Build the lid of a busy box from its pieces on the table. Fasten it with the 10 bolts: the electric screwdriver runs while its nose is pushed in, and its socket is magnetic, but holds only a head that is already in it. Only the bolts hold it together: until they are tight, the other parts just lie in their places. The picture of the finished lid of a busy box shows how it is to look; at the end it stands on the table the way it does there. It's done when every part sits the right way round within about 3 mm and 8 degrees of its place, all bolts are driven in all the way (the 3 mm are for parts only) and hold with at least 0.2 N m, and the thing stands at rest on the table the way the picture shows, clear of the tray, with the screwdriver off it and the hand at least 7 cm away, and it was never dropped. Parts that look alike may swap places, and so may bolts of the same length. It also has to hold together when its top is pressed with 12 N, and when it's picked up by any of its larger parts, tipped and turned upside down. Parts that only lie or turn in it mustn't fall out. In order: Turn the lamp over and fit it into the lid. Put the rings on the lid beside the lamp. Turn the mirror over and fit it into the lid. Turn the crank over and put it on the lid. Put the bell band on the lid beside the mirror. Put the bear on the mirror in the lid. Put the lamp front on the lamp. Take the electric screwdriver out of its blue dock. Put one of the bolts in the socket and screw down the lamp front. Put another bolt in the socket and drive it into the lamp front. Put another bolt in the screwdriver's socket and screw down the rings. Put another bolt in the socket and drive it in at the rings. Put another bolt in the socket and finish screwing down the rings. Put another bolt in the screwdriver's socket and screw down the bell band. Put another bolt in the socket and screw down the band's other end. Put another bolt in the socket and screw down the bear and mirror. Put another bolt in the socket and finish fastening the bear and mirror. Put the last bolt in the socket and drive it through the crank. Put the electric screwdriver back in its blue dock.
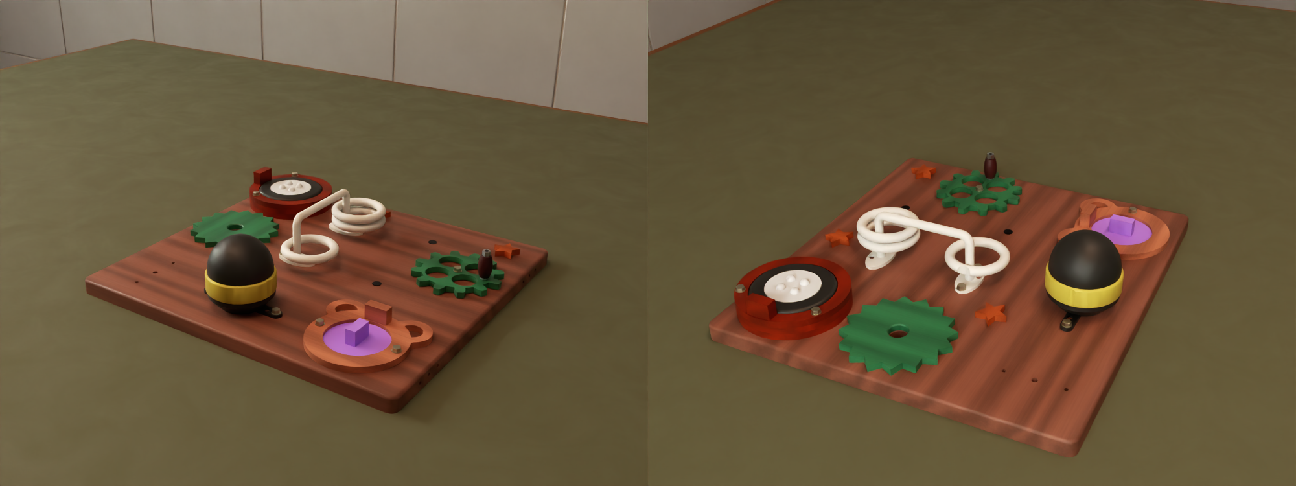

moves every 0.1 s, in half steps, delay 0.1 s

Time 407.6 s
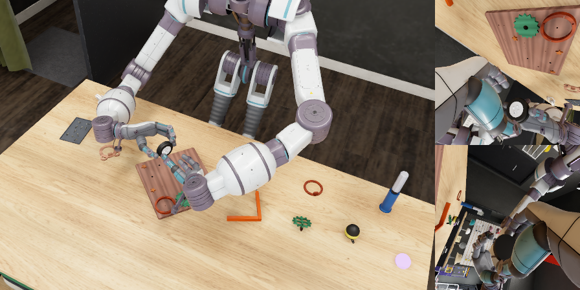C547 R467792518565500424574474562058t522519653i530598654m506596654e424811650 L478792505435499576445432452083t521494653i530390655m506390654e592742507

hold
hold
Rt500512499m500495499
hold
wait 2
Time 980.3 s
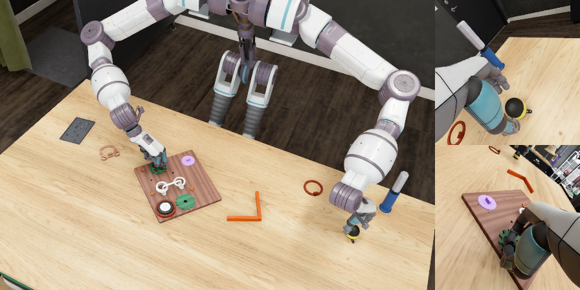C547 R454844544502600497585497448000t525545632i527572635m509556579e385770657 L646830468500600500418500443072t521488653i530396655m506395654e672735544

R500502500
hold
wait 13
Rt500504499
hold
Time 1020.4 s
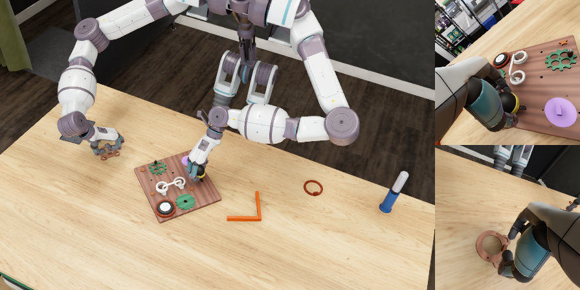C547 R405842556501600500590500544015t525534633i526583635m509554592e382760647 L499836529500600500553500585046t521477653i530410655m506411654e623757519

hold
hold
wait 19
Lt502486498
hold
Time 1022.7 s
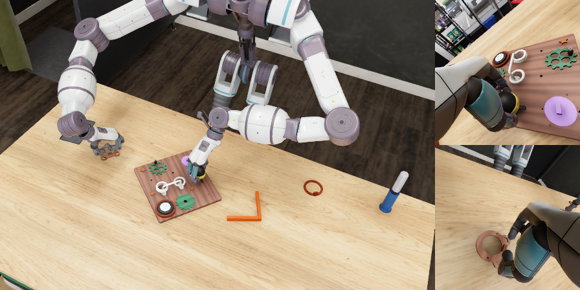C547 R405842556501600500590500544015t525534633i526583635m509554592e382760647 L499837529500600500553500585046t521477653i530410655m506411654e623757519

hold
Lt501486498
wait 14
Lt500486498
hold
hold
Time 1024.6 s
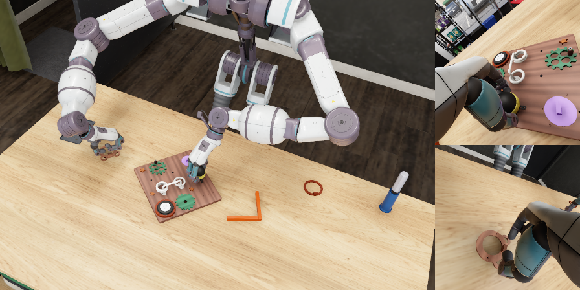C547 R405842556501600500590500544015t525534633i526583635m509554592e382760647 L499837529500600500553500585046t521477653i530410655m506411654e623757519

hold
Lt501486498
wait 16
Lt502486498
hold
hold
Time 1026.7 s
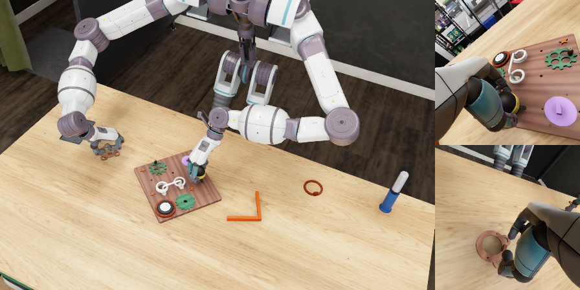C547 R405842556501600500590500544015t525534633i526583635m509554592e382760647 L499837529500600500553500585046t521477653i530410655m506411654e623757519

L500500500t501486498
hold
L500502498
L500506498
L500508496502498502500
L500508498
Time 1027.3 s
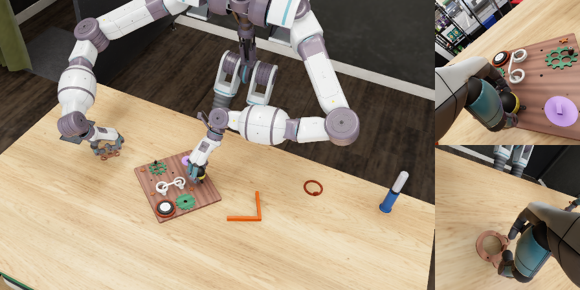C547 R405842556501600500590500544015t525534633i526583635m509554592e382760647 L499838529499600500553500585046t521477653i530410655m506411654e623757519

L500504498
L500502500500498500500
hold
L500502500500504500500
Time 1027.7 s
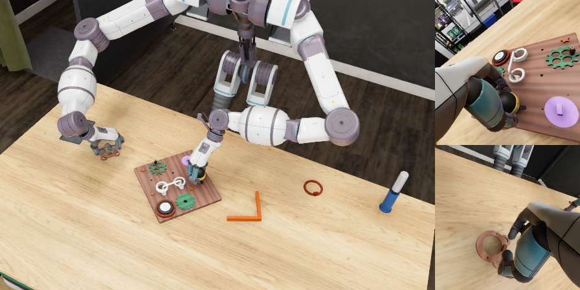C547 R405842556501600500590500544015t525534633i526583635m509554592e382760647 L499838529499600501552500586046t521477653i530410655m506411654e623758519

hold
L500500502
L500498502500498500500
L498500502500496500500
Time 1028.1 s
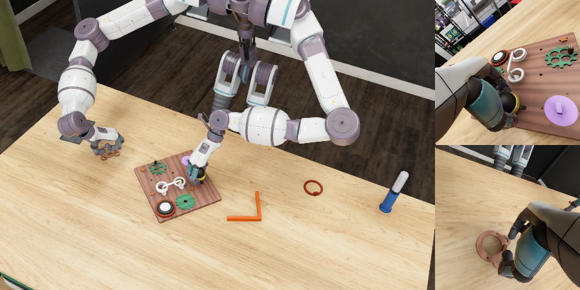C547 R405842556501600500590500544015t525534633i526583635m509554592e382760647 L499839529499600501553500585046t521477653i530410655m506411654e624758519

L498500500
L498500500500502500500
L500498498500504500500
hold
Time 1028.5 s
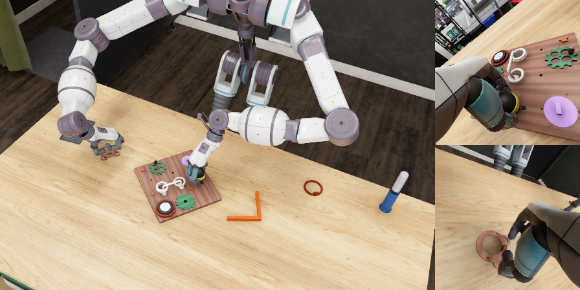C547 R405842556501600500590500544015t525534633i526583635m509554592e382760647 L499839529499600501553500585046t521477653i530410655m506411654e623758519

L500500498500498500500
Le494496496
L500500500
L500500500
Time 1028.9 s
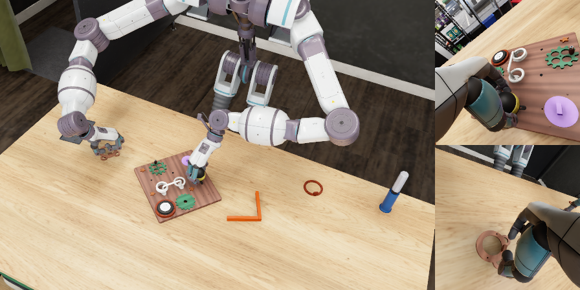C547 R405842556501600500590500544015t525534633i526583635m509554592e382761647 L499839529499600501553500585046t521477653i530410655m506411654e623757519

L500502500
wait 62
Lt501491499i500506499m500502500
Lt500498500i500501500m500501500
Lt500501500i500499500m500499500
hold
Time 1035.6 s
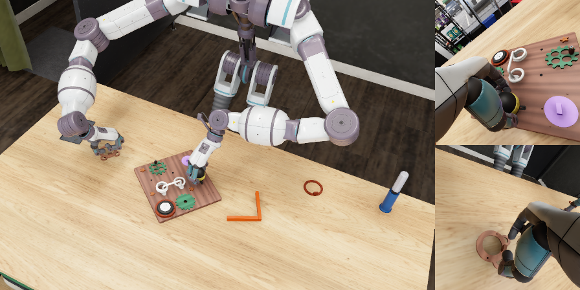C547 R405842556501600500590500544015t525534633i526583635m509554592e382760647 L499839529499600501553500585048t521478654i530409655m506410655e623757519

Li500499500m500499500
Lt500501500i500499500m500499500
Lt500503500i500496500m500496500
Lt500507500i500493500m500492500
Li500493500m500492500
Lt500503500
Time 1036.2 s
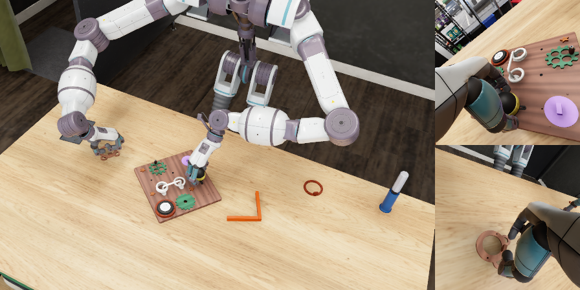C547 R405842556501600500590500544015t525534633i526583635m509554592e382760647 L499839529499600501553500585062t521484653i530402655m506402655e623757519

hold
hold
Lt501499500
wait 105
L500498500
L500494502
L500484502
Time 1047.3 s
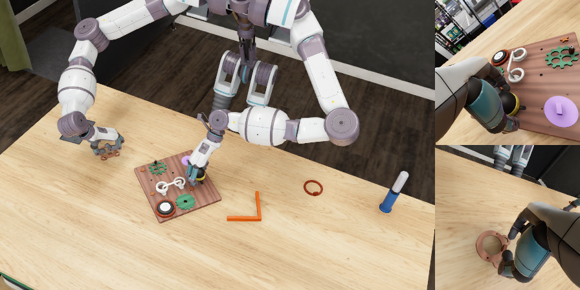C547 R405842556501600500590500544015t525534633i526583635m509554592e382760647 L499839529499600501553500585063t522484653i530400655m506400655e623757519

L502470500
L502458500
L500454500
L498458500e498478490
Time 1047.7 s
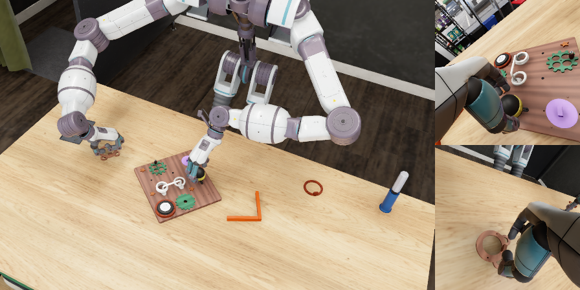C547 R405842556501600500590500544015t525534633i526583635m509554592e382760647 L500832529499600501553500585063t522484653i530400655m506400655e624755518

L498468500
L500482500
L500492500
L500498500
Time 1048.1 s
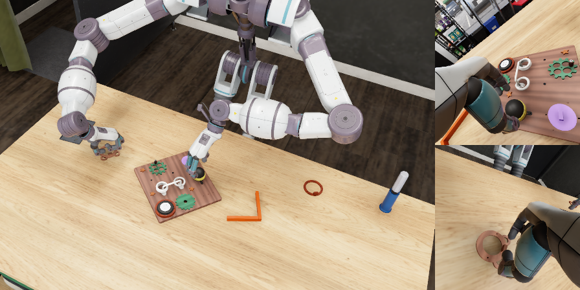C547 R405842556501600500590500544015t525534633i526583635m509554592e382761647 L499826529499600501553500585063t522484653i530400655m506400655e624752517

hold
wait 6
Lt500501500i500498500m500501499
Lt500507501i498491501m500513494
Lt500517501i495481501m501532477
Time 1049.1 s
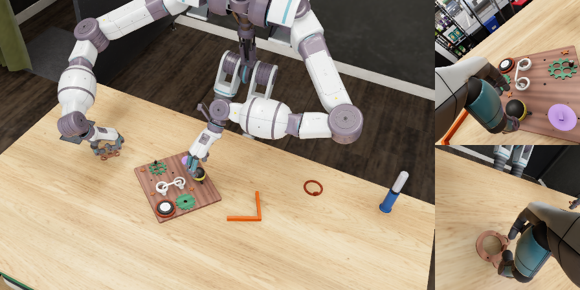C547 R405842556501600500590500544015t525534633i526583635m509554592e382761647 L499826529499600501553500585065t521486654i529397655m506405652e624752517

Lt500522500i493479500m502539455
Lt500521497i494482497m502528453
Li497490497
Lm501504489
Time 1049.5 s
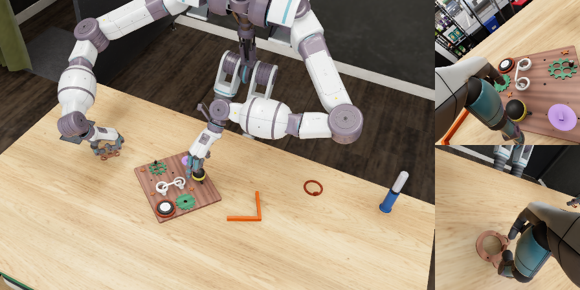C547 R405842556501600500590500544015t525534633i526583635m509554592e382761647 L499826529499600501553500585081t522510653i522373654m508444603e624752517

Lm501501493
Lt500501500
hold
hold
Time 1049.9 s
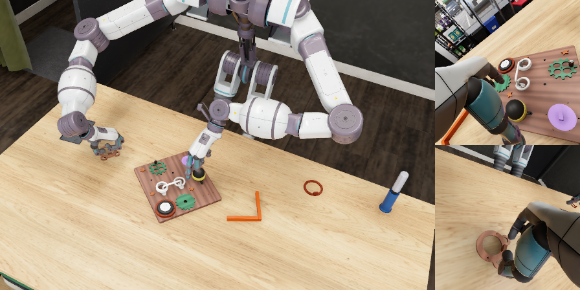C547 R405842556501600500590500544015t525534633i526583635m509554592e382761647 L499826529499600501553500585085t521514652i522371653m509446594e624752517

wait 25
Li499505501
R500504500 L502492498500502500500t500496501i499511502
R500508500 L506482496500504500500t500493502i500513502
R502516500 L518470487500506500500t500491501i500512501
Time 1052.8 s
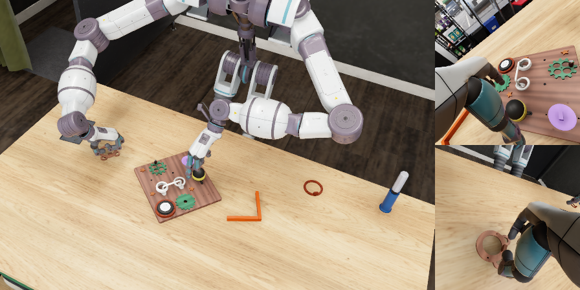C547 R405842556501600500590500544015t525534633i526583635m509554592e382761647 L499825529499600501554500584078t522511653i521379654m509446594e625751517

R502522500500498502500 L535462477500510500500t500490500i500511500
R502524500 L557468464500514500500t500490500i500511500e577446517
R502520500500498500500 L578480455500516500500t500490500i500511494
R502514500 L590492447500518500500t499490500i501510488
